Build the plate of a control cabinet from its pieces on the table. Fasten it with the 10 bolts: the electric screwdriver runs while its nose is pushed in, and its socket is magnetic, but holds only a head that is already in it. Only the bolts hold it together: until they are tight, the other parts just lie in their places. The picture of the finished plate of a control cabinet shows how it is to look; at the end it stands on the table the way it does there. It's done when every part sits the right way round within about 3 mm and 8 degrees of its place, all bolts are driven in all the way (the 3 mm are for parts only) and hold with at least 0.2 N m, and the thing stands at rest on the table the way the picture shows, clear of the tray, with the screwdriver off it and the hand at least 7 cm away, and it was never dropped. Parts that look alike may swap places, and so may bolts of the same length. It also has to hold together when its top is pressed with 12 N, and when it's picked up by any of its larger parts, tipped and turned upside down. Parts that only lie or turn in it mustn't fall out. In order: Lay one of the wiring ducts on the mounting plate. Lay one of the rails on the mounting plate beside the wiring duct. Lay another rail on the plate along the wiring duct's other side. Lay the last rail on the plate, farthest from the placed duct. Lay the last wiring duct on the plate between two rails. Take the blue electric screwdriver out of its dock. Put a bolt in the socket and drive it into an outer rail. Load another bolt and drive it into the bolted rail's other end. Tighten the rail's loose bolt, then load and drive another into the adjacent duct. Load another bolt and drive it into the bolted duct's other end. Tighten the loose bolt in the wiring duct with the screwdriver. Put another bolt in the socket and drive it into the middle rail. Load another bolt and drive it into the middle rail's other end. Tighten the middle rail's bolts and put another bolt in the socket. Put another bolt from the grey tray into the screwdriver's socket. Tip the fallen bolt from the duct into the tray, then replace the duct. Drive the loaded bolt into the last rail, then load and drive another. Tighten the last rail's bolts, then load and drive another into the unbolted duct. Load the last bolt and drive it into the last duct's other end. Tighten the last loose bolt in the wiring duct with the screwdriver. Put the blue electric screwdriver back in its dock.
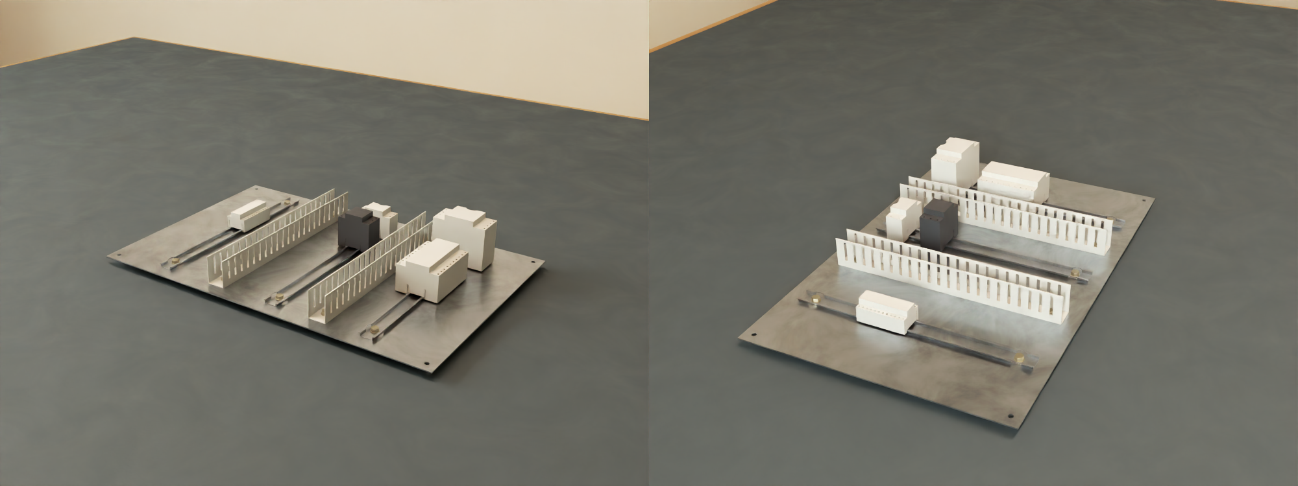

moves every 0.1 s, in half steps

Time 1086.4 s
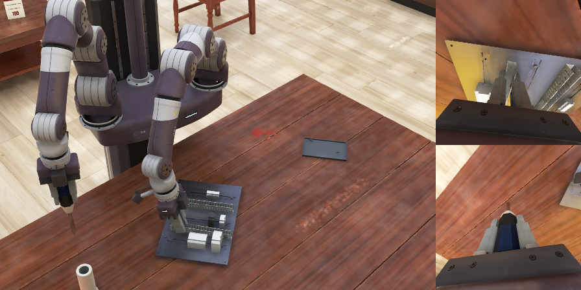C539 R405753501500600500597500523032e410653555 L476801519525597494521500598015e474695569

hold
hold
hold
hold
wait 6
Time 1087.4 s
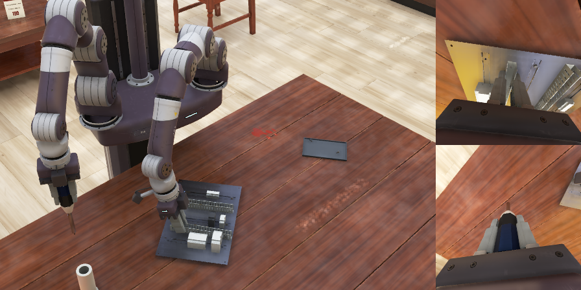C539 R405753501500600500597500523032e410653555 L476801519525597494521500598015e474695569

hold
hold
hold
hold
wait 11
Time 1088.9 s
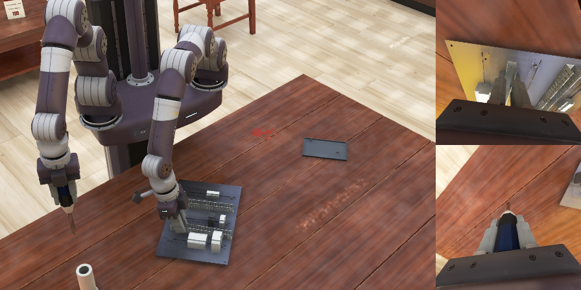C539 R405753501500600500597500523032e410653555 L476801519525597494521500598015e474695569

hold
hold
hold
hold
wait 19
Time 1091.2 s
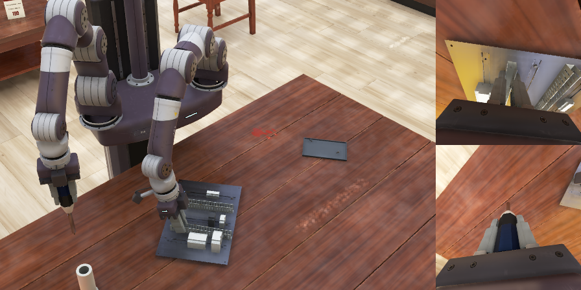C539 R405753501500600500597500523032e410653555 L476801519525597494521500598015e474695569

hold
hold
hold
hold
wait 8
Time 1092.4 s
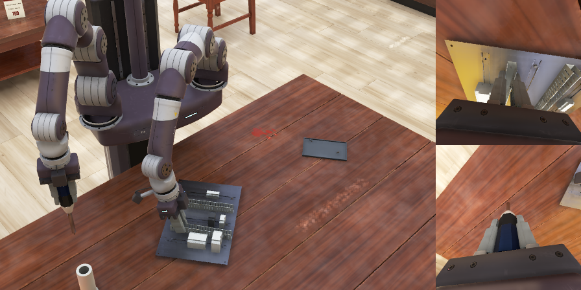C539 R405753501500600500597500523032e410653555 L476801519525597494521500598015e474695569

hold
hold
hold
hold
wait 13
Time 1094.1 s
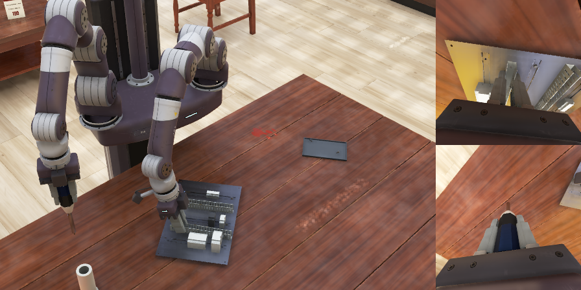C539 R405753501500600500597500523032e410653555 L476801519525597494521500598015e474695569

hold
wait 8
L501494503
L501486503499500497500
L501474503498500495500
